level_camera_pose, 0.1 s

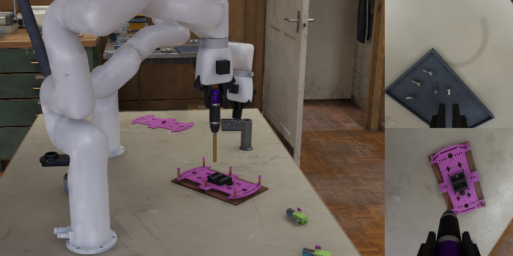R 62 418 1588, 1 100 0, 88 0 47, 31. L 182 655 2270, -10 99 -12, 76 0 -65, 8. Camera 709, 0 30 95, 100 0 0
R516605647501600500588500547031 L545664817490599488576500435008

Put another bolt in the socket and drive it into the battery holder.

R516604647501600500588500547019 L545667817490599488577500436009
